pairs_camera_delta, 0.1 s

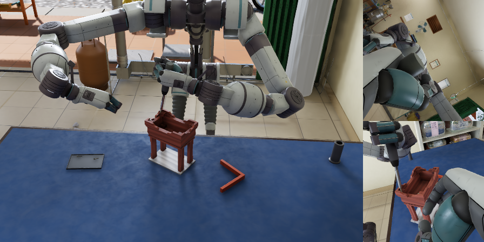R -279 -59 1503, 32 29 90, 88 26 -39, 3, tips 24 41 133, 27 75 135, 9 54 93. L -94 -238 1509, -51 -63 59, 84 -22 49, 0, tips 48 -80 126, 30 -52 81, 7 -50 81. Base. Camera 1803, 0 -83 -55

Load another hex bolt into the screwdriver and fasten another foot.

R: position x=+0 y=+0 z=+0 grip=-1 thumb thumb_x=+0 thumb_y=+0 thumb_z=+0 middle middle_x=-1 middle_y=+0 middle_z=+0 | L: position x=+1 y=+1 z=+0 thumb thumb_x=-4 thumb_y=-9 thumb_z=-7 index index_x=+2 index_y=-5 index_z=-11 middle middle_x=+0 middle_y=-4 middle_z=-6 | base forward=+0 left=+0 turn_left=+0.0
